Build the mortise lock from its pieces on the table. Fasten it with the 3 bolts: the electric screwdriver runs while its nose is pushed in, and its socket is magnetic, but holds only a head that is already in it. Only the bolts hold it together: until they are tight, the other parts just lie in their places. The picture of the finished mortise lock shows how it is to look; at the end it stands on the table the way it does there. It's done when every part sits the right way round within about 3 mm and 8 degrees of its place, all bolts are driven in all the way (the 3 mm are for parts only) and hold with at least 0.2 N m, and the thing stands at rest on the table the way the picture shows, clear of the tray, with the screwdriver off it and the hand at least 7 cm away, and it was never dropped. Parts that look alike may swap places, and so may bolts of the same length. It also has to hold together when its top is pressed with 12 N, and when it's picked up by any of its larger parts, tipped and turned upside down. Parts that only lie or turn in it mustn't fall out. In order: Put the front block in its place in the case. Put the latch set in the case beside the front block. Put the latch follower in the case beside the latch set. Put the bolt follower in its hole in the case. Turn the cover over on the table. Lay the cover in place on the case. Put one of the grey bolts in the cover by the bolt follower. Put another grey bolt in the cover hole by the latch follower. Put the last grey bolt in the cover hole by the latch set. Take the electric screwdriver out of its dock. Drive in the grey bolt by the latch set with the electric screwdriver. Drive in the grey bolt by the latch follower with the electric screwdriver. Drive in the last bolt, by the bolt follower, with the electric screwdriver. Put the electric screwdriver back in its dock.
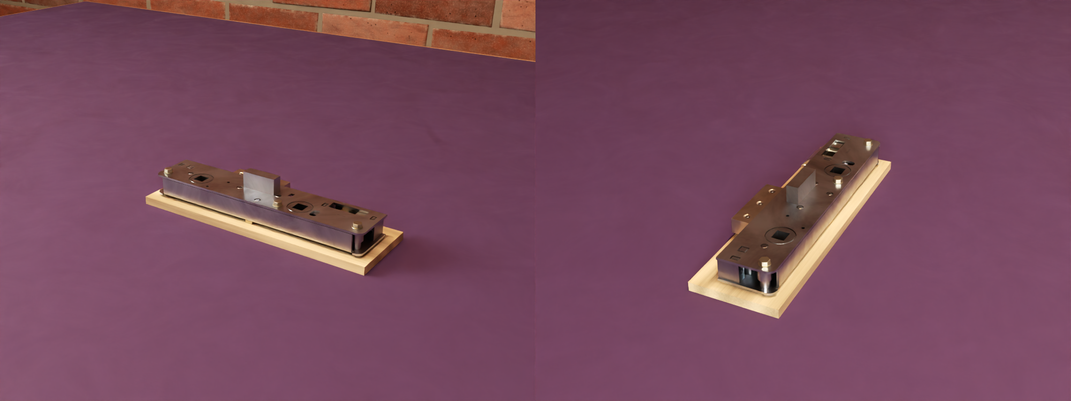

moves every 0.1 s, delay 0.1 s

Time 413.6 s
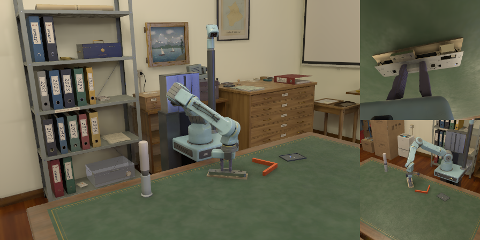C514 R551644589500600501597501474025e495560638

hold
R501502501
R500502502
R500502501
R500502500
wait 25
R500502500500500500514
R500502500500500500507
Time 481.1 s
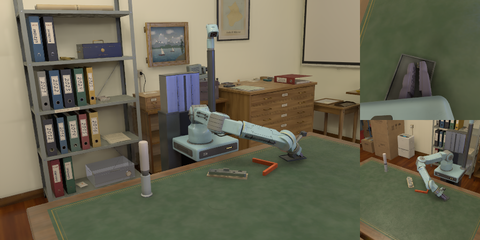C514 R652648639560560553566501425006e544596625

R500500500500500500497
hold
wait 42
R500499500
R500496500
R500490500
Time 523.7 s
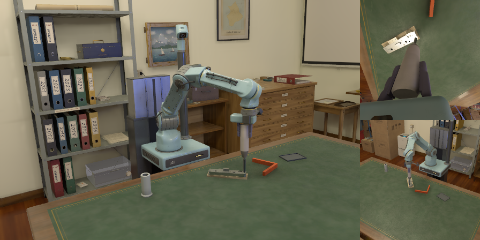C514 R571601578500600501588500453037e505539624

hold
hold
R500504500
hold
hold
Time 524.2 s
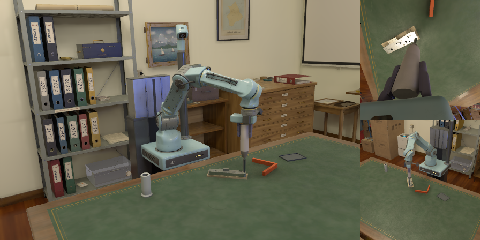C514 R571601578500600501588501453037e505539624

hold
R500505500
hold
hold
hold
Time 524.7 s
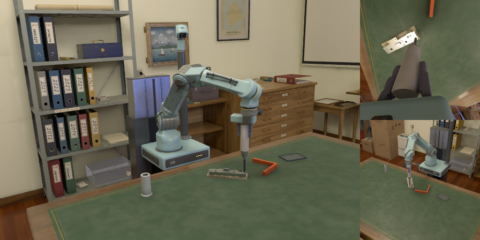C514 R571601578500600501588501453037e505539624

hold
hold
hold
R500506500
hold
hold
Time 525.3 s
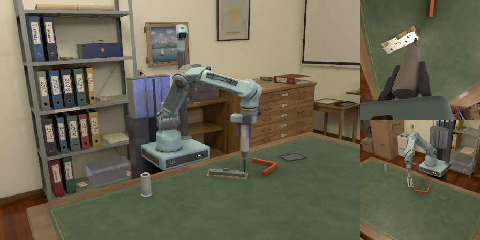C514 R571601578500600501588501453037e505539624

hold
hold
hold
hold
R500507499
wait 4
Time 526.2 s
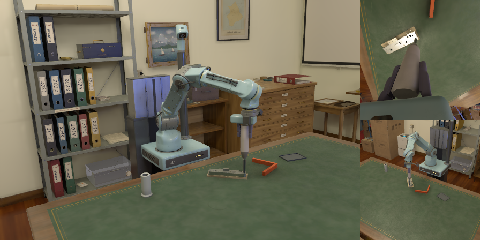C514 R571602578500600501588501453037e505539624

hold
hold
hold
hold
hold
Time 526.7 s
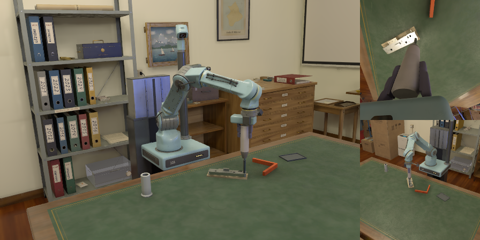C514 R571602578500600501588501453037e505539624

hold
hold
hold
hold
hold
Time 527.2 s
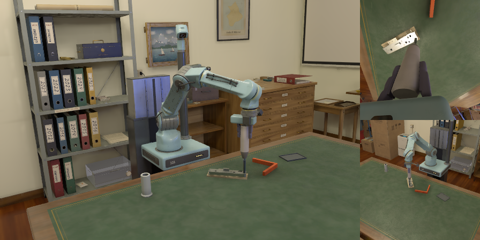C514 R571602578500600501588501453037e505539624

hold
hold
hold
hold
hold
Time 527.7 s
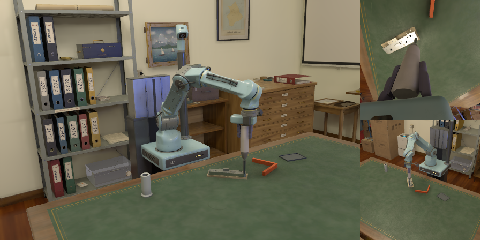C514 R571602578500600501588501453037e505539624

hold
hold
hold
hold
hold
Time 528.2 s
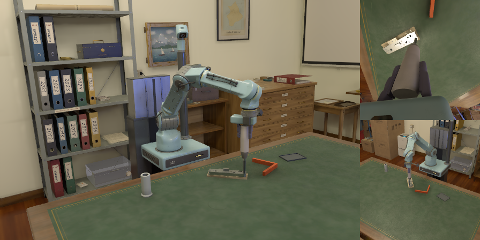C514 R571602578500600501588501453037e505539624

hold
hold
hold
hold
hold
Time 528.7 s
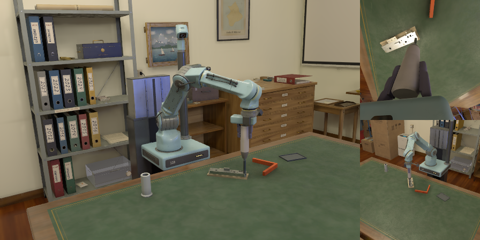C514 R571602578500600501588501453037e505539624

hold
hold
hold
hold
hold
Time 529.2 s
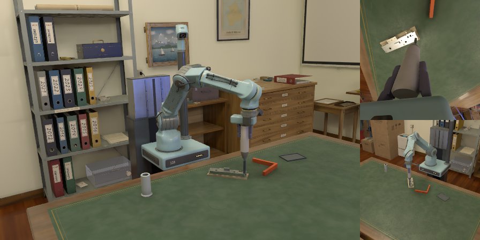C514 R571602578500600501588501453037e505539624

hold
hold
hold
hold
hold
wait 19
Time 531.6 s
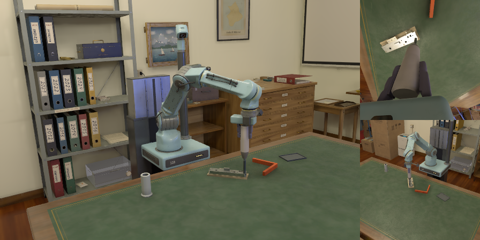C514 R571602578500600501588501453037e505539624

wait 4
R499502500
R499500500
R499499499
R500498499
R500498499
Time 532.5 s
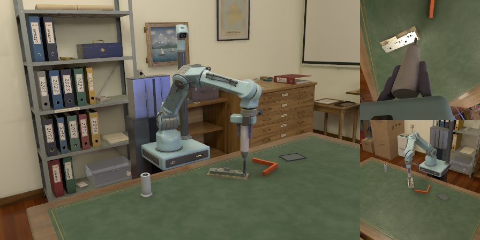C514 R571601578500600502588501453037e505539624

hold
R499498500
R499500500
R500501500
R500503500
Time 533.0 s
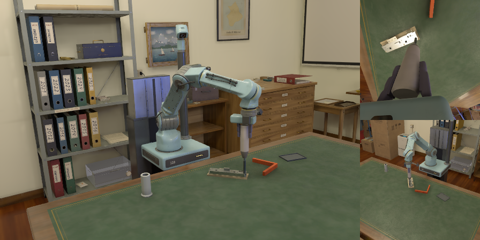C514 R571601578500600502588500453037e505539624

R500504500
R499504500
hold
hold
hold
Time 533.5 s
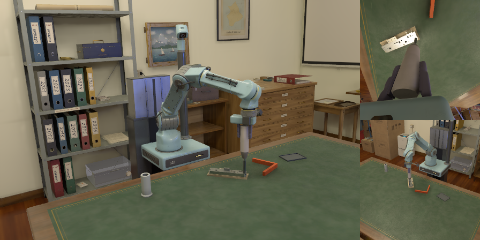C514 R571602578500600501588500453037e505539624

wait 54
R500502500
R499500500
R498499500500500500500
R495498501499500497500
R491498503498500495500
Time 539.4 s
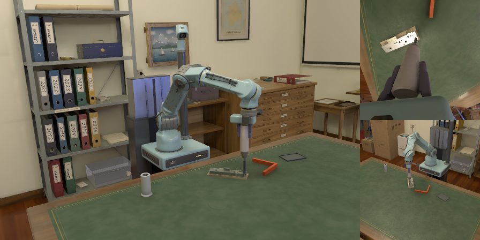C514 R571601579502600501588499453037e503538624

R487498504497500493500
R486498504497500492500
R485499504497500491500
R485499505496500491500
R485500506496500491500
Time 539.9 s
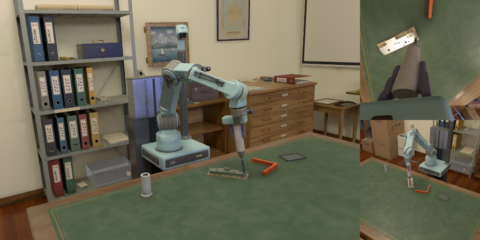C514 R563601581519598496586481453037e487530628

R485500505497500491500
R485501504497500491500e472493506
R485501504497500492500
R488500503498500494500
R492499503498500497500
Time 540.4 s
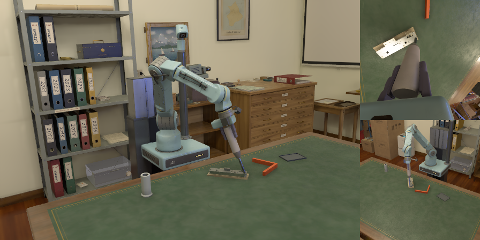C514 R555602583537592489581463454037e473526632

R495498502499500498500
R496495501
R497492501
R497490501
R499488500501500504500
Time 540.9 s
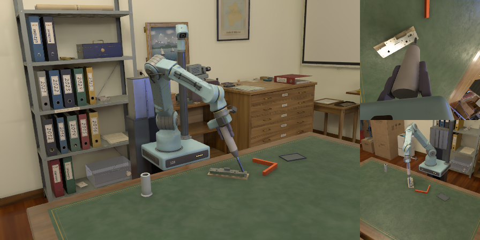C514 R553600584538592489580461455037e471525634

R502487499503500510500
R507489499505500516500
R509491497507500521500
R509493497507500520500
R508494498505500516500
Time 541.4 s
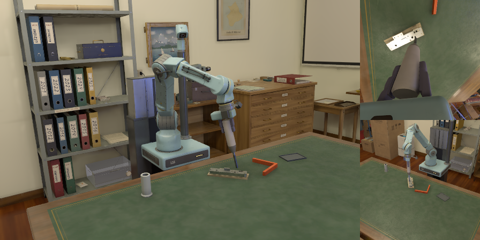C514 R556594583509600498588491453037e487527632

R504496499503500510500
hold
R500499500
hold
R501499501500500501500
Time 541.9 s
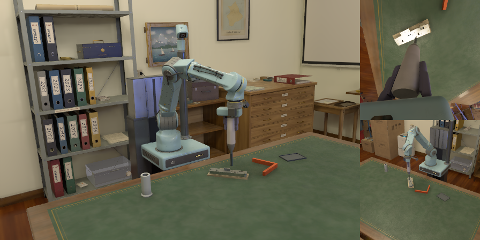C514 R557593583501600501588500453037e492529630

hold
hold
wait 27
R500500499
R501503498
R501506498
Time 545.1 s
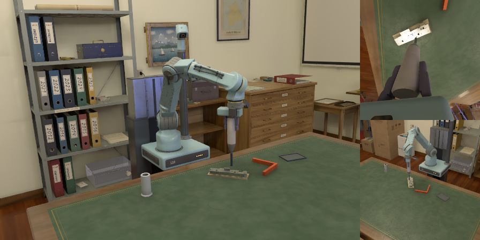C514 R557594582500600501588500453037e493529630

R500507499
R500507500e498504495
R500506500
R500504500
R500503501
